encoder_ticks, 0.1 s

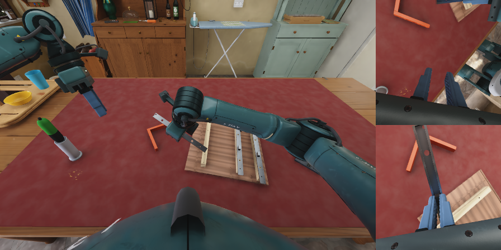R joints 66 15 -73 106 -133 94 22, 464 28 143, 42 14 -90, 79 -55 28, 7. L joints 90 56 -76 91 -67 103 -18, 443 254 257, -22 -31 -93, -82 -46 35, 26. Torso joints 357. Base. Head 0 45. Camera 111 0 527, 71 0 -71, 0 -100 0
2803,2215,1220,3249,535,3123,2299,7,3071,2681,1186,3088,1289,3216,1848,26,357,0,0,2048,2048,2559

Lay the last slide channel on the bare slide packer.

2778,2228,1263,3217,568,3153,2392,0,3121,2692,1180,3189,1214,3236,1922,26,357,0,0,2048,2050,2559
